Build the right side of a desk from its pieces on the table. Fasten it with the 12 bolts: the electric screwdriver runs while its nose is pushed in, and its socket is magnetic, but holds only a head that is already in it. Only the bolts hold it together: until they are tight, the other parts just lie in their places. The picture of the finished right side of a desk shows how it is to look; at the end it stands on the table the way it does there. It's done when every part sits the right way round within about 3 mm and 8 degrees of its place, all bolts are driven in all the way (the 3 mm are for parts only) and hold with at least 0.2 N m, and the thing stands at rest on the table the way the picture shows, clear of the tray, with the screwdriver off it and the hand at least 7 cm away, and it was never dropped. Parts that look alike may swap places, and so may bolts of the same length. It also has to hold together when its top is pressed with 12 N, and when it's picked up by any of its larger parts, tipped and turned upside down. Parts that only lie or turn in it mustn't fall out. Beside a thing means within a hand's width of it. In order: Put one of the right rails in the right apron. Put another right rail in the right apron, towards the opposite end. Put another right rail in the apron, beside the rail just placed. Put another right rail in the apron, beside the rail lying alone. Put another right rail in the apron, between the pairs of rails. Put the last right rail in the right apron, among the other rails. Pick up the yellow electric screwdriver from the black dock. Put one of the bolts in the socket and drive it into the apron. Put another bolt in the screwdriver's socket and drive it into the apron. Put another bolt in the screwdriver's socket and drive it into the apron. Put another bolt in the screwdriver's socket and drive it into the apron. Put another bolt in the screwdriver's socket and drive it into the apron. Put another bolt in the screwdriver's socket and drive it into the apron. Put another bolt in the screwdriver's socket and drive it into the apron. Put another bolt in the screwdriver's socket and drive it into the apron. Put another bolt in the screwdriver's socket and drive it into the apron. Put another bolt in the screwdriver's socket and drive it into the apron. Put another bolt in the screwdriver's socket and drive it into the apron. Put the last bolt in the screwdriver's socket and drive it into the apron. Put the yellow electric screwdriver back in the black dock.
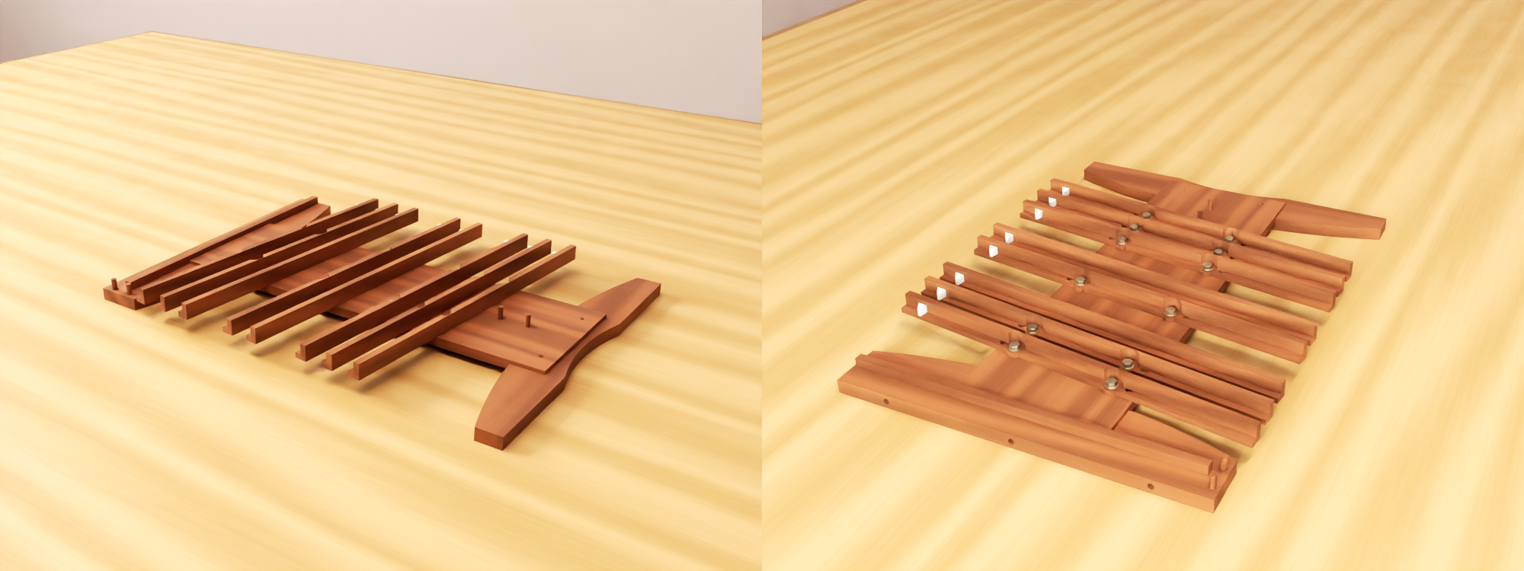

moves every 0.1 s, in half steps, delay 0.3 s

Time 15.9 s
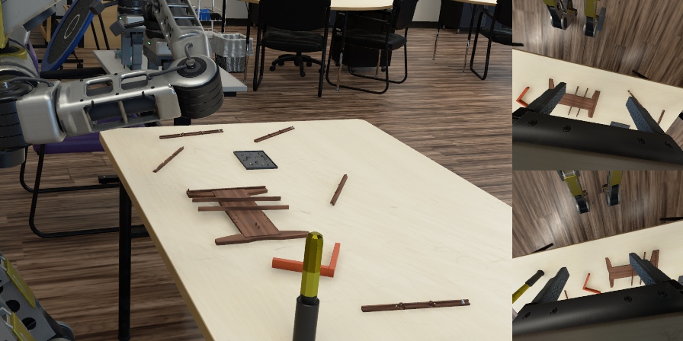C520 R459596602499600499464501593110e480572541 L435595664500600500464500593110e371542697

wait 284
L502500501
L505500504500498496500
L510500511499496491500
L514500517501494487500e484504502
L520500524501492483500
L525500528501492478500e476506505
L529498534500490474500
L533496540501490472500e467512505
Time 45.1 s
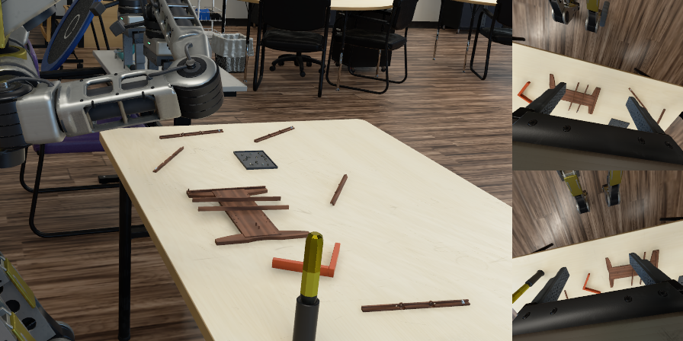C520 R459596602499600499464501593110e480572541 L437595666506600500462502592110e369543698

L535494545501488468500e465514507
L538490549501488463500e459518509
L538488553502490460500e459526510
L541484557503492458500e459532510
L542478555502492455500e460536511
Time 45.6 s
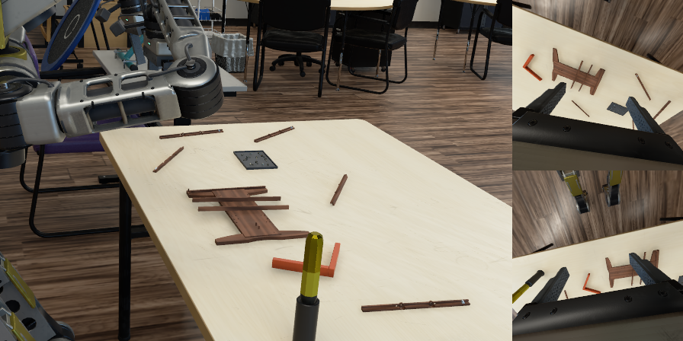C520 R459596602499600499464501593110e480572541 L445594676530595503455512588110e361546699

L541474552502494451500e460542511
L539470547502498449500e462548512
L538466538502502449500e466552514
L536464527503506447500e472558514
L533462514504510445500e477562514
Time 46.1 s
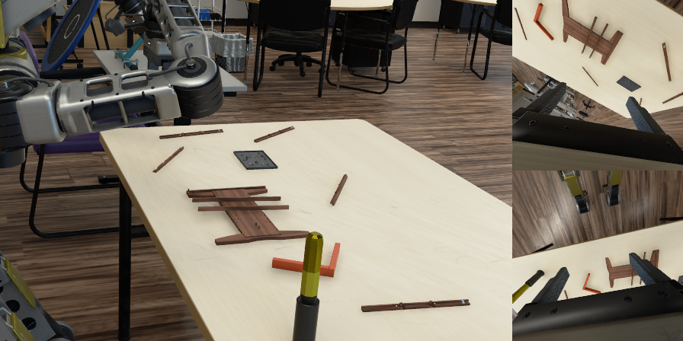C520 R459596602499600499464501593110e480572541 L454590689561579507455527585110e350555702

L531464498504514445500e486568513
L530482485499518452500e498574514
L532516477492520462500
L532542466489522469500e522586516
L532554446487524470500e529584513
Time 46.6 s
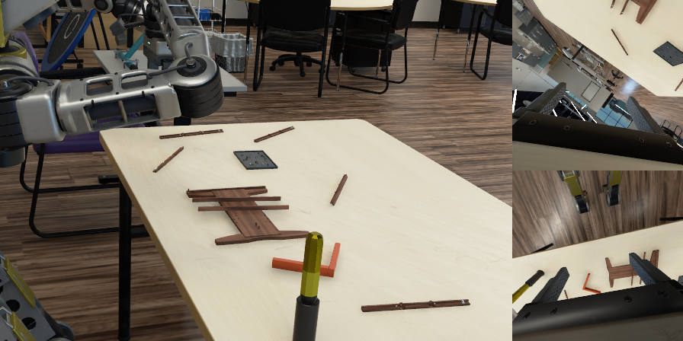C520 R459596602499600499464501593110e480572541 L465580696594535503481543589110e343571706

L529556421486528472500e536584507
L527550396488534471500
L520546378488538471500
L506534359489542469500e559574495
L490512350499544462500
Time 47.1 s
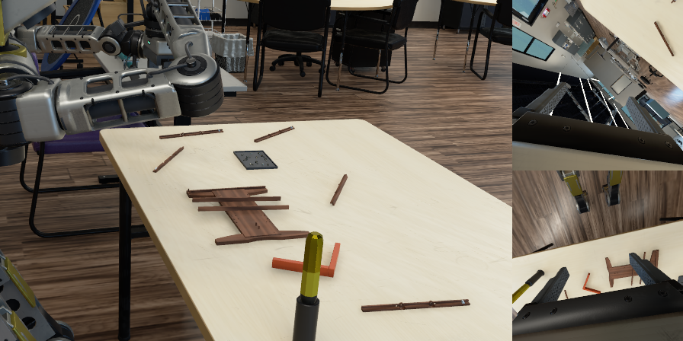C520 R459596602500600499464501593110e481571540 L473589684598504479516552584110e349594709

L474482369518540453500
L462460401539534445500
L453462421549530443500
L450478429552528444500e525478507
L445496431555530448500
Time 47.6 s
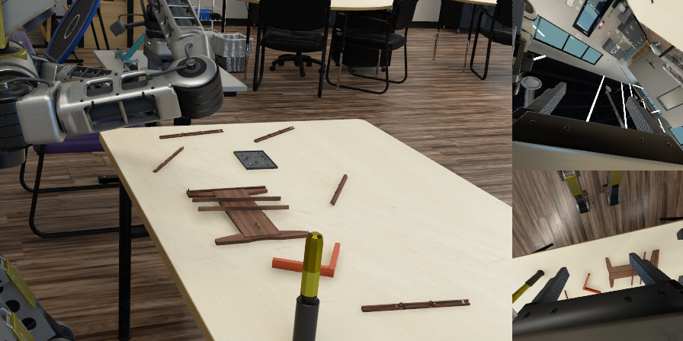C520 R459596602499600499464501593110e480572541 L475596651582476448557544569110e365611708

L443516436556532450500
L443534445559534454500
L445550457559534458500
L450564470560532462500
L454576485562532468500
